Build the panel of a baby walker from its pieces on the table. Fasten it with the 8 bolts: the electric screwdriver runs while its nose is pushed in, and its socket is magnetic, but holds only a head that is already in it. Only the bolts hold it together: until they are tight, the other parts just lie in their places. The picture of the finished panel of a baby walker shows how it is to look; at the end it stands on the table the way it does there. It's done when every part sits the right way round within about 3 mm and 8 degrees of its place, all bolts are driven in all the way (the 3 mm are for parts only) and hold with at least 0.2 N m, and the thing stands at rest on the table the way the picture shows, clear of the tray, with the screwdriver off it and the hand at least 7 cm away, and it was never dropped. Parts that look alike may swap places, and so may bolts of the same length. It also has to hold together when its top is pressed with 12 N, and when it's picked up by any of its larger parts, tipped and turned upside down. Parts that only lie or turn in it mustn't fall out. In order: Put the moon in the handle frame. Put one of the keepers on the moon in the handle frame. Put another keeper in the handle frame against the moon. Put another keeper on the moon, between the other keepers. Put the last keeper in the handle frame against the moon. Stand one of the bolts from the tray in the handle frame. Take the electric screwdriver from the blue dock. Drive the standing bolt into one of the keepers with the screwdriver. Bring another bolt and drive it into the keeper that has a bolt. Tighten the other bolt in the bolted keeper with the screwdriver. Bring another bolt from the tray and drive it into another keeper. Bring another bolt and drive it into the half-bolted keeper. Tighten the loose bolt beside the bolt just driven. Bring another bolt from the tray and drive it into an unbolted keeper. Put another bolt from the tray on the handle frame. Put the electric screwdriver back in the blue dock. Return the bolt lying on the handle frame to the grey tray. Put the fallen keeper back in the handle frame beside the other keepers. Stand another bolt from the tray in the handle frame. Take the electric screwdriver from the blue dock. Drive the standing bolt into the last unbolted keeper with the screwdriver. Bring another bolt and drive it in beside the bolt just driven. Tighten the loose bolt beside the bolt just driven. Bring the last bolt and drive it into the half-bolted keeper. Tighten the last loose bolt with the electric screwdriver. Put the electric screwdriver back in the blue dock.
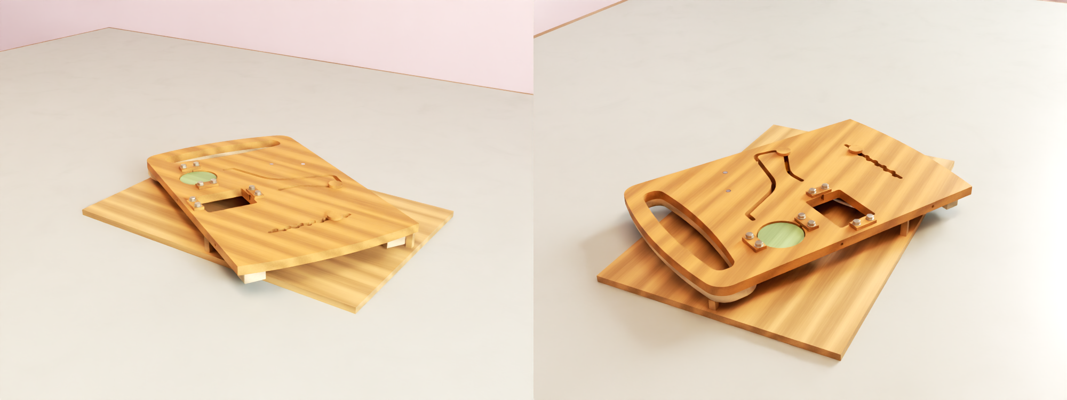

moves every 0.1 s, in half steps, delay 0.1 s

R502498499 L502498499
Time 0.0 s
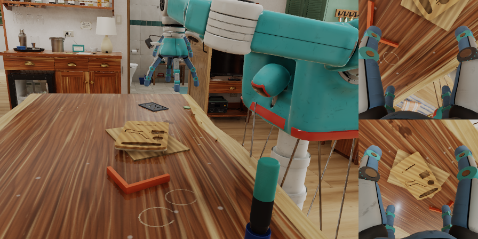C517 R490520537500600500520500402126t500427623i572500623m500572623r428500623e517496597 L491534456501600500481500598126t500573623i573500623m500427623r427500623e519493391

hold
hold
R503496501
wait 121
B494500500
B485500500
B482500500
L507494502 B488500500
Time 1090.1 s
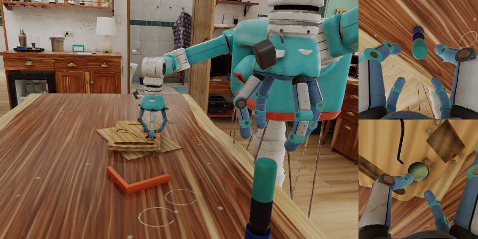C517 R475581488500600501600500507027t500481624i596500609m500522624r404500609e494528558 L529528345499600500401499485069t500541623i542500623m500459623r459500623e601472360

Rt500506499m500494499
Rt500506499m500494499
Rt500504500m500494500
Rm500495500
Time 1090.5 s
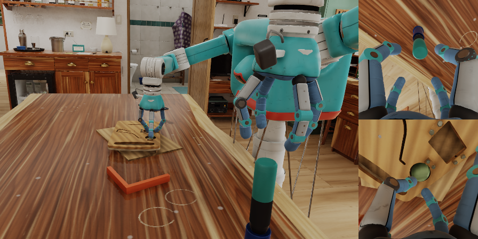C517 R474581488500600501600500507012t500489623i596500609m500515623r404500609e494528558 L529528345499600500401499485069t500541623i542500623m500459623r459500623e601472360

Rm500495500
Rt500504498i499500500m500495497r501500501
Rt500507496i497500502m500490495r505500504
Rt500499500i501500499m500499500r499500500
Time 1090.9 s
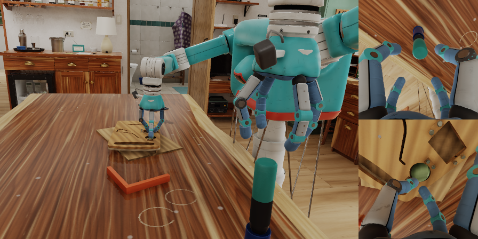C517 R474581488500600501600500507004t500492623i596500609m500509623r404500609e494528558 L529528345499600500401499485069t500541623i542500623m500459623r459500623e601472360

Rm500502502
Rt500497502
hold
hold
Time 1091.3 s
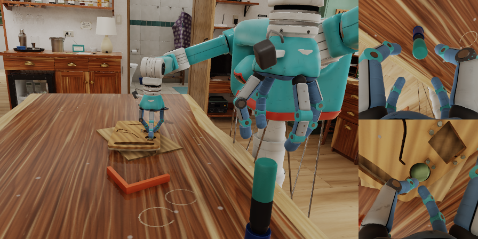C517 R474581488500600501600500507004t500491623i597500608m500508623r404500608e494528558 L529528345499600500401499485069t500541623i542500623m500459623r459500623e601472360

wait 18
Rt500495500m500505500
R505498503
R509498503t500493499m500508500
R515498506t500488500m500513501
R519498506t500493500m500507500e503514509
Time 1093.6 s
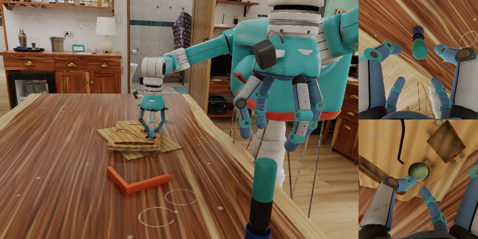C517 R475581488499600500600500507013t500486623i597500608m500513623r404500608e494528558 L529528345499600500401499485069t500541623i542500623m500459623r459500623e601472360

R520498508t500488500m500512500
R518498509t500495500m500506500
R517500507t500488500m500513500
R515506506t500495500m500506500
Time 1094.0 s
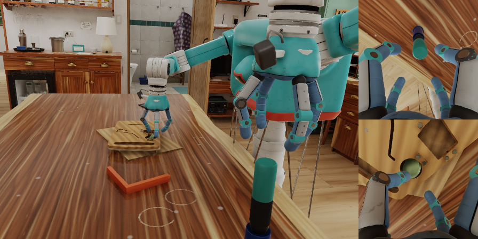C517 R479582490499600500600501507037t500474623i597500608m500525623r404500608e495531561 L529528345499600500401499485069t500541623i542500623m500459623r459500623e601473360

R509516503t500489500m500512500
R504520501t500485500m500516500
R502516499
R500508500
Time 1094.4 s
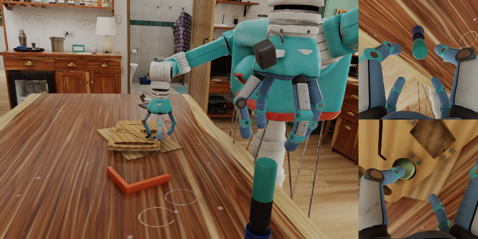C517 R481586491499600501600501507068t500459623i597500608m500540623r404500608e496533561 L529528345499600500401499485069t500541623i542500623m500459623r459500623e601473360

hold
Rm500502500
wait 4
R503496501
R504496501
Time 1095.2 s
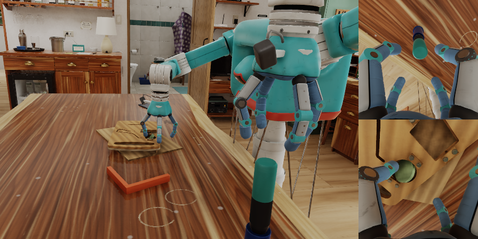C517 R481587491500600501600500507079t500454623i597500608m500546623r404500608e496533561 L529528345499600500401499485069t500541623i542500623m500459623r459500623e601473360

R506496500
R509498501
R509498501
R509496501
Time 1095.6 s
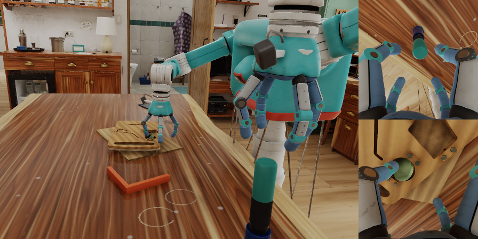C517 R482587491500600500600500507079t500454623i597500608m500546623r404500608e496534562 L529528344499600500401499485069t500541623i542500623m500459623r459500623e601473360

R511496501
R511496501
R509496501
R509498501
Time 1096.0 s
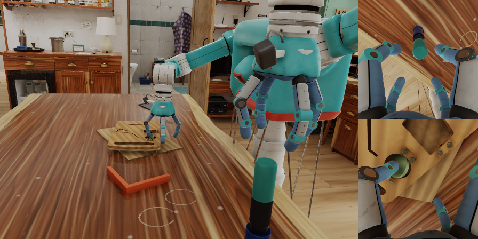C517 R484587491499600500600501507079t500454623i597500608m500546623r404500608e496534562 L529528345499600500401499485069t500541623i542500623m500459623r459500623e601473360

R509498501
R509496501
R506496500
hold
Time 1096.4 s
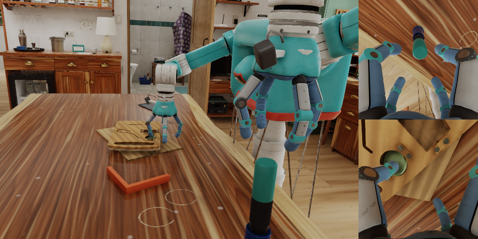C517 R486587491499600500600501507079t500454623i597500608m500546623r404500608e496534563 L529528345499600500401499485069t500541623i542500623m500459623r459500623e601473360

hold
R502496499
hold
hold
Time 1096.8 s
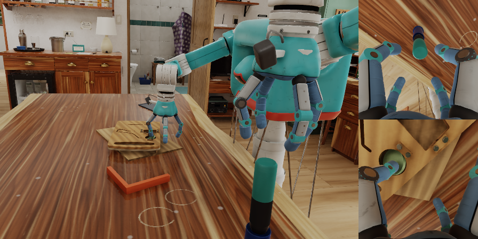C517 R486587491499600501600500507079t500454623i597500608m500546623r404500608e496534563 L529528345499600500401499485069t500541623i542500623m500459623r459500623e601473360

hold
hold
hold
hold
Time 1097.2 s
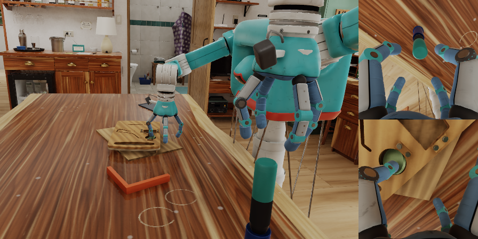C517 R486587491499600501600500507079t500454623i597500608m500546623r404500608e496534563 L529528345499600500401499485069t500541623i542500623m500459623r459500623e601473360

R498490501
R496480501t500502500m500498500
R489476499t500505500m500495500
R482476496t500507500m500493500
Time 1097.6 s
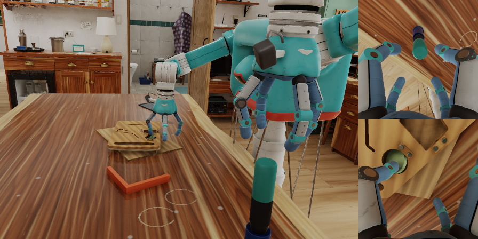C517 R485585491499600500600501507077t500455623i597500608m500546623r404500608e496534563 L529528345499600500401499485069t500541623i542500623m500459623r459500623e601473360

R477482495t500512500m500488500
R475490496t500512500m500488500
R473492494t500512500m500488500
R475494494t500513500m500488500
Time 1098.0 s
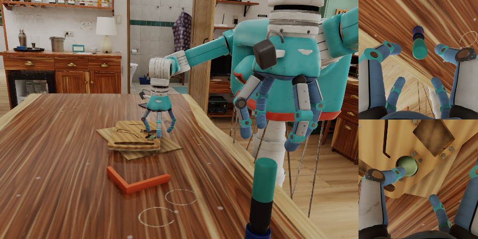C517 R480582490500600501600500507052t500468623i597500608m500534623r404500608e495531561 L529528345499600500401499485069t500541623i542500623m500459623r459500623e601473360

R479494492t500513500m500488500
R481494494t500508500m500493500
R485494494t500506500m500494500
R492496496t500506500m500494500
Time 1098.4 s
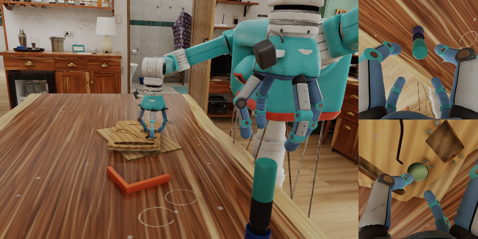C517 R475581489500600501600500507028t500481623i597500608m500522623r404500608e494529558 L529528345499600500401499485069t500541623i542500623m500459623r459500623e601473360

Rt500506500m500494500
Rt500506500m500494500
Rt500506500m500494500
Rm500494500
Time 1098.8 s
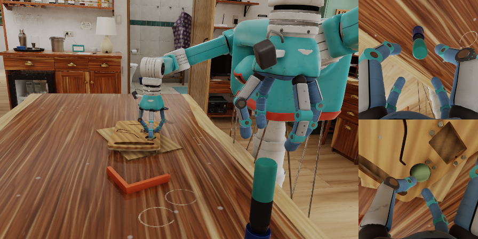C517 R474581488500600500600500507014t500488624i597500608m500516624r404500608e494528558 L529528345499600500401499485069t500541623i542500623m500459623r459500623e601473360

Rm500494499
Rt500504498i499500501m500494497r501500501
Rt500500499m500497500r499500500
Rt500499500
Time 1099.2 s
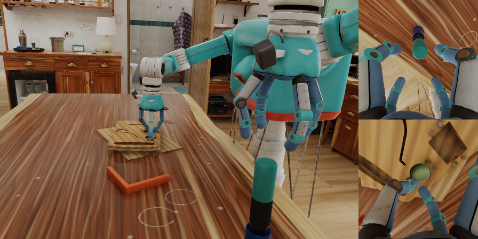C517 R474581488500600501600500507003t500493623i596500608m500509622r404500609e494529558 L529528345499600500401499485069t500541623i542500623m500459623r459500623e601473360

Rm500500501
hold
hold
Ri501500500
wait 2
